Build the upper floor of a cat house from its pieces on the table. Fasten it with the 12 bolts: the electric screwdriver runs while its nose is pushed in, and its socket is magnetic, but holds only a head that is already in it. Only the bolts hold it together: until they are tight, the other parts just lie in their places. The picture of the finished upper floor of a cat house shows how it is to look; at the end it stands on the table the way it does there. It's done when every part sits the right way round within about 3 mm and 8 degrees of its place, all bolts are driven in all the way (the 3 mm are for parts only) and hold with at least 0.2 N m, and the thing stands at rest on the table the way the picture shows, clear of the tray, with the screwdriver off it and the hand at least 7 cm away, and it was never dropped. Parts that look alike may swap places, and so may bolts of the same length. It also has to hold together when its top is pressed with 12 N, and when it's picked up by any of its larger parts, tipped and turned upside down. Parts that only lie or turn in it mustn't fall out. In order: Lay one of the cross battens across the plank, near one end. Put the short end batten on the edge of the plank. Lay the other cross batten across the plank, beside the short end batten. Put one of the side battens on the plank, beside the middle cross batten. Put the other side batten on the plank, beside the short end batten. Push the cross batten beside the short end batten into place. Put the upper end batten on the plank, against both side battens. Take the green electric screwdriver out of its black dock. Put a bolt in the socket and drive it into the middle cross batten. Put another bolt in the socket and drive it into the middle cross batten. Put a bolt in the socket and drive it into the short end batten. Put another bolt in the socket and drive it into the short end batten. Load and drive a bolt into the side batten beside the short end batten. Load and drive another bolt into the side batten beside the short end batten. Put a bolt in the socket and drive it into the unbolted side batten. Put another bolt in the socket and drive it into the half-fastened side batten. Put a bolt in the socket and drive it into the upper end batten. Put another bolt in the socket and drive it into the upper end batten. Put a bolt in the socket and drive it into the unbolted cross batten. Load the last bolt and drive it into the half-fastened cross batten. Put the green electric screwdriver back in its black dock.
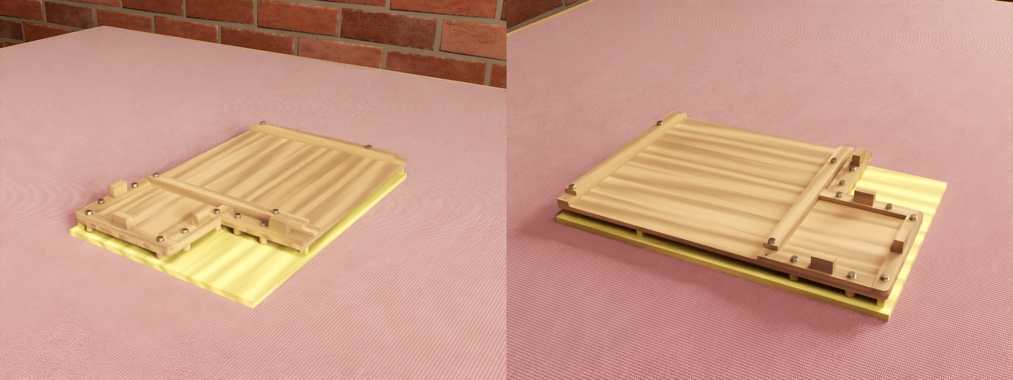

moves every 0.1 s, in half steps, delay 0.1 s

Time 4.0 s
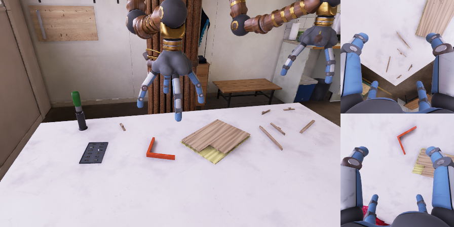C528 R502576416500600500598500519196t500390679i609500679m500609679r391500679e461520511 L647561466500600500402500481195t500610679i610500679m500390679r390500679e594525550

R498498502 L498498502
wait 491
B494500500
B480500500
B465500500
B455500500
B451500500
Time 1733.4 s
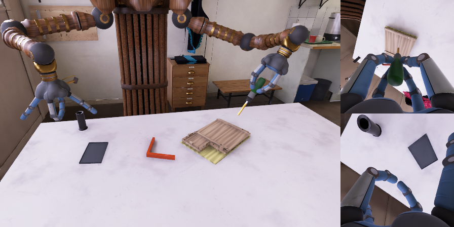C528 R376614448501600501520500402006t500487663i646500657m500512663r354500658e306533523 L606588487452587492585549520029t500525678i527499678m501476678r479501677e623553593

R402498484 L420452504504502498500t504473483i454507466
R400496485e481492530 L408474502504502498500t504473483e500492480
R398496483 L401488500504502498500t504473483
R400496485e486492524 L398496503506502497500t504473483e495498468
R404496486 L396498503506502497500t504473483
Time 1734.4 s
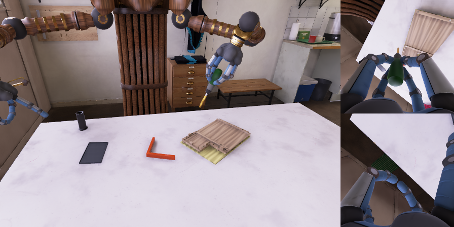C528 R328614439501600501519500402006t500487663i646500657m500512663r354500658e297532538 L551581488460592502590539522030t500525678i527499678m501476678r478500678e623544580

L390500508504502496500t504473483
R502500504 L392500507504502496500t504473483i454507466e474492426
L394496505503500494500t504473483
L394496505503500494500t504473483
L396498503502502496500t504473483r525493485e457482416
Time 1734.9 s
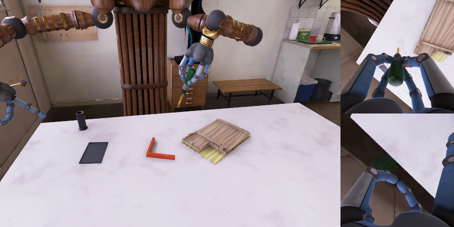C528 R326614438500600500519500402006t500487663i646500657m500512663r354500658e297531538 L524581489466594505592532522030t500525678i527500678m501476678r478500678e616540560

L400496501502502496500t504473483
L400492501501500494500t504473483m497539473
L398492503501500494500t504473483e436476412
L394496503501500494500t504473483m497539472
L394498501499500494500t504473483r525494484
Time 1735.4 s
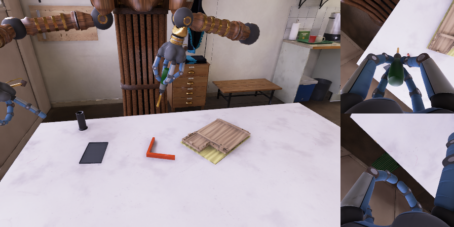C528 R326614438500600500519500402006t500487663i646500657m500512663r354500658e297531538 L494581489473596508594525522030t500525678i526501678m502476678r478499678e602534535

L394500503499500494500t504473483i454505466e415480423
L396500505499500494500t504473483
L396498507499500494500t504473483r526495484e406480432
L394496505499500494500t504473483
L394494503497500494500t504473483e393478441
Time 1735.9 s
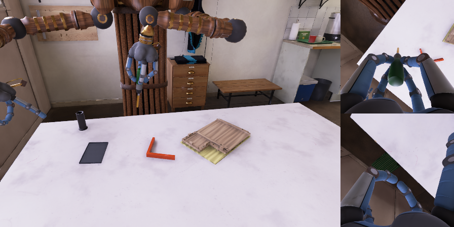C528 R326614438500600500519500402006t500487663i646500657m500512663r354500658e297531538 L461582489481598509596517522030t500525678i526501678m502476678r478500678e577527514

L396496503497500494500t504473483m497539472
L398500503497500494500t504473483
L396498503497500494500t504473483i455504466r526496484e388482464
L394498505495498494500t504473483
L390496508495498494500t504473483
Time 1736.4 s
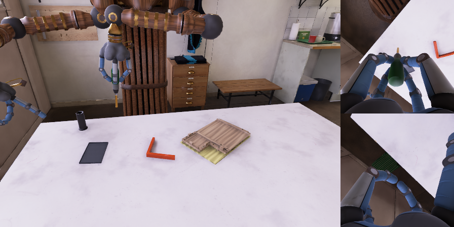C528 R326614438500600500519500402006t500487663i646500657m500512663r354500658e297530538 L431581489488599507597510522030t500525678i526501678m501476678r478500678e546522500

L390494510495500494500t504473483e376484485
Re501506494 L396488509495500494500t504473483
L403490510495500494500t504473483e383482500
Re501512494 L400496509495500494500t504473483
L398492505t504473483r526497484
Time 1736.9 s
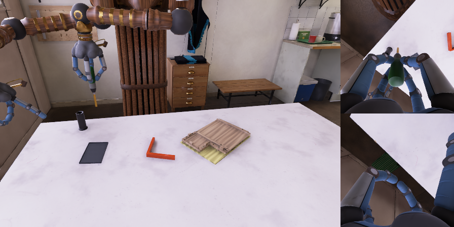C528 R326615438500600500519500402006t500487663i646500657m500512663r354500658e297531538 L401581491495600505597504522030t500525678i526501678m501476678r478500678e512517496

L408504506496500500500t504473483
L426514504t504473483i455503467
L450510499498498500500t504472483e441504514
Re504504496 L472506497t504472483
L490502499498500502500t504473483
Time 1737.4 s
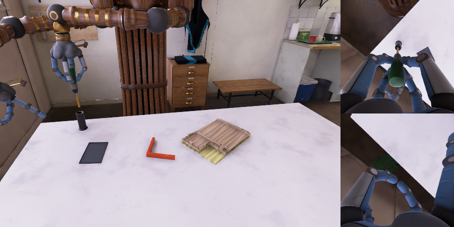C528 R326614438500600500519500402006t500487663i646500657m500512663r354500658e297530538 L380583491497600504597502523030t500525678i525500678m500476678r477500678e487517500

Lt504473483
Lt504472483
Lt504472483
Lt504472483
Lt504472483
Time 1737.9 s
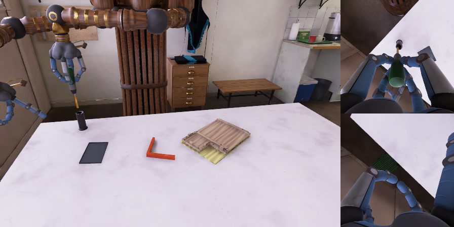C528 R326614438500600500519500402006t500487663i646500657m500512663r354500658e297530538 L379583491496600503597503523030t500525678i525500678m499476678r477500678e485517501

Lt504472483
Lt504472482
Lt504472482
Lt504472482
Lt504472482
Lt504472482
Lt504472482
Lt504472482
Lt504472482m500539472
Lt504472482
Lt504472482
Lt504472483
Lt504472483
Lt504472483
Lt504472483
Lt504472483i457504468
Lt504472483
Lt504472483
Lt504472483m500539473
Lt504472483
Lt504472483
Lt504472483
Lt504472483
Lt504472482
Lt504472482r527497483
Lt504472482m501539472
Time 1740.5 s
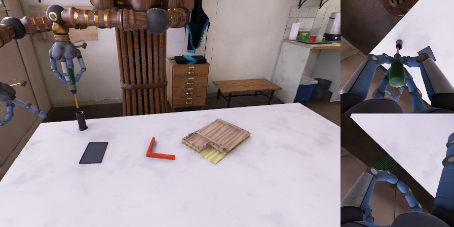C528 R326614438500600500519500402006t500487663i646500657m500512663r354500658e297530538 L379583491496600503597503523030t500525678i525500678m500476678r477500678e485517501

Lt504472482
Lt504472482
Lt504472482
Lt504472482
Lt504472482
Lt504472482
Lt504472482
Lt504472482
Lt504472482
Lt504472482
Lt504472482
Lt504472482
Lt504472482
Lt504472482
Lt504472482
Lt504472482r527498483
Lt504472483m501539473
Lt504472483
Lt504472482
Lt504472482
Lt504472482
Lt504472483i457503469
Lt504472483
Lt504472483
Lt504472482
L504498504t504472482
L504502504498500500500t504472483
L506508503t504472482
L508514503498500500500t504472482
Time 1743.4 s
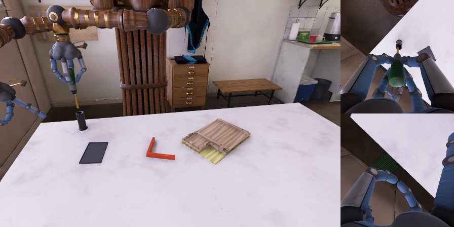C528 R326614438500600500519500402006t500487663i646500657m500512663r354500658e297530538 L379584491496600502597503523030t500525678i525500678m500476678r477500678e486518501

L509522505496500500500t504472482
L507528505t504472482
L504534504498500500500t504472482
L502540502t504472482e492520503
L500544504t504472482
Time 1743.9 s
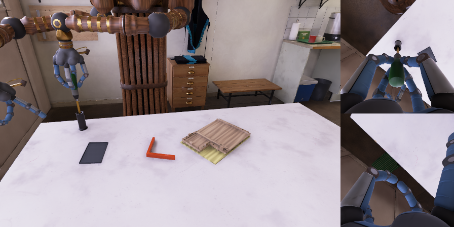C528 R326614438500600500519500402006t500487663i646500657m500512663r354500658e297530538 L380590491496600500597503523030t500525678i525500678m500476678r477500678e487522500

L500544504t504472482m502539472
L504544504t504472482
L504542502t504472482
L504536502t504472482e492518503
L504530504t504472482
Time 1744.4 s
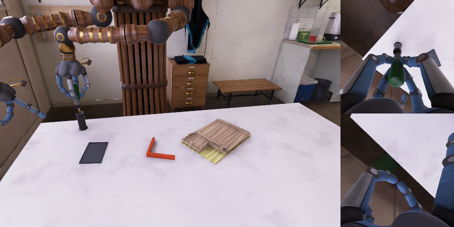C528 R326614438500600500519500402006t500487663i646500657m500512663r354500658e297530538 L380605491497600500597503523030t500525678i525500678m500476678r477500678e487529501

L502520502t504472482
L500512502t504472482
L500506504t504472482
L500504504t504472482
Lt504472482
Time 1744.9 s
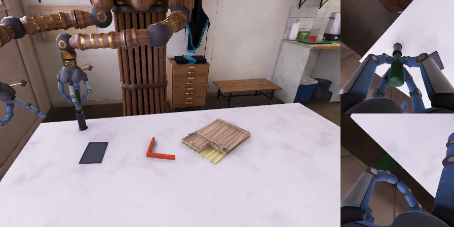C528 R326614438500600500519500402006t500487663i646500657m500512663r354500658e297530538 L380612491497600500597503523029t500525678i525500678m500476678r477500678e487532501

Lt504472482
Lt504472482
Lt504472482
Lt504472482
Lt504472482
L502498504t504472483r528499483
L502500504t504472483i458503470
L502502502t504472483
L502502502t504472482m502539473
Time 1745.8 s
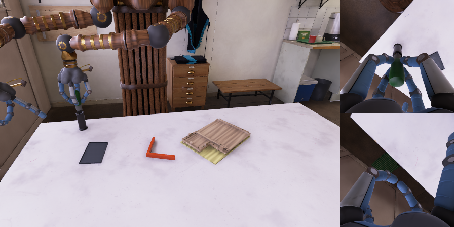C528 R326614438500600500519500402006t500487663i646500657m500512663r354500658e297530538 L380612491496600500597503523029t500525678i525500678m500476678r477500678e487533501

L502502502t504472482
L502502502t504472482
L502502502t504472483
L502502502t504472483
L502502502t504472482i458502470
L502496502t504472482
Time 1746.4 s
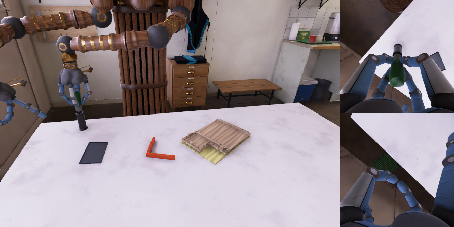C528 R326614438500600500519500402006t500487663i646500657m500512663r354500658e297530538 L380614491496600500597504523029t500525678i525500678m500476678r477500678e487534501

Lt504472482
Lt504472482
Lt504472482
Lt504472482
Lt504472482
Lt504472482
L502498502t503476486i463502476m501534478r524500486
Lt501489495i483501492m501515492r511500495
Lt500501500i500500501m500500501r499500500
Li501500500m500499500
Lt500501499i501500499m500499499r499500499
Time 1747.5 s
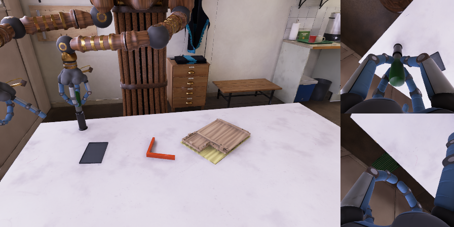C528 R326614438500600500519500402006t500487663i646500657m500512663r354500658e297530538 L380614491496600500597504523032t500527679i526500679m500475678r476501679e487534501

Lt500501499i501500499m500499499r499500499
Lt500504500i503500500m500496500r495500500
Lt500511500i511500500m500488500r487500500
Lt500515500i517500500m500483500r483500500
L500498504t500513501m500485501r485500501
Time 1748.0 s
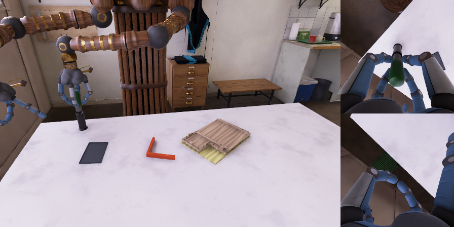C528 R326614438500600500519500402006t500487663i646500657m500512663r354500658e298530538 L380614491496600500597503523040t500531678i530500678m500471678r472501678e487534501

hold
Li503500501
Lt500501500
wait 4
L502496502
L502494502
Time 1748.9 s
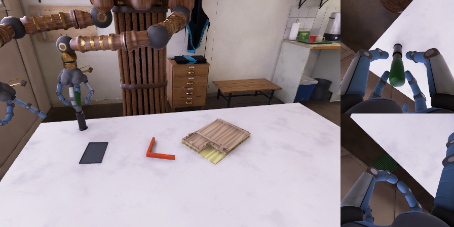C528 R326614438500600500519500402006t500487663i646500657m500512663r354500658e297530538 L380614491496600500597503523071t500546679i546500679m500455679r455501679e486534501

L502480502
L502464504
L502446504
L500432504e492464499
L500424500
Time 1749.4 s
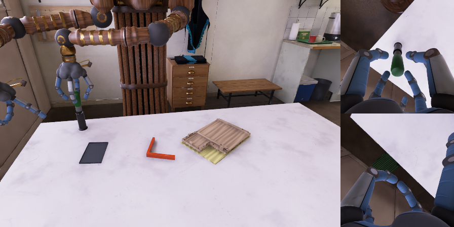C528 R326614438500600500519500402006t500487663i646500657m500512663r354500658e297530538 L380605491496600500597504523071t500546679i546500679m500455679r455501679e487531501

L500424500
L504432502
L504436504e492466501
Re503506494 L504452504
L502470504e490482503
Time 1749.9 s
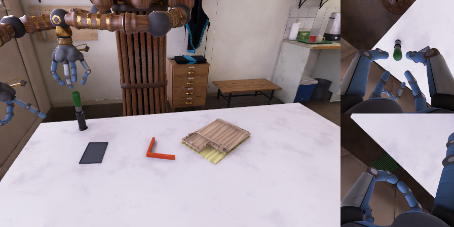C528 R326614438500600500519500402006t500487663i646500657m500512663r354500658e298529538 L380585491496600500597504523071t500546679i546500679m500455679r455501679e487520500

Re502510496 L502488504
Le490494503
Re502510496
Le492496503
Re501510494
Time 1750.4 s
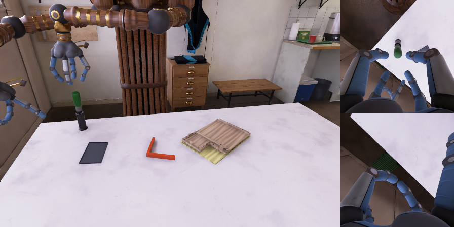C528 R326614438500600500519500402006t500487663i646500657m500512663r354500658e298529538 L380583491496600500597503523071t500546679i546500679m500455679r455501679e487518500

Le492496503
Re501510494
Le492496503
Re501510494
hold
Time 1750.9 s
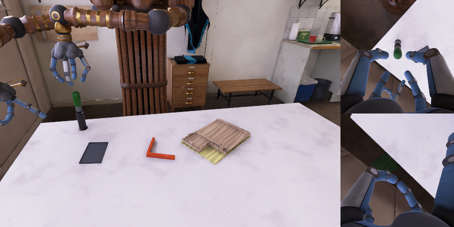C528 R326614438500600500519500402006t500487663i646500657m500512663r354500658e298529538 L380583491497600500597503523071t500546679i546500679m500455679r455501679e487518500

hold
hold
hold
hold
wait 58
L512498501e502494500
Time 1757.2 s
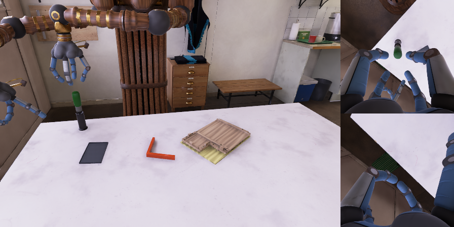C528 R326614438500600500519500402006t500487663i646500657m500512663r354500658e298530538 L380583491496600500597503523071t500546679i546500679m500455679r455501679e487518500

Re503506494 L526500499
L546500497e535500490
L566502493500502498500
L583492487
L595498486e581504489
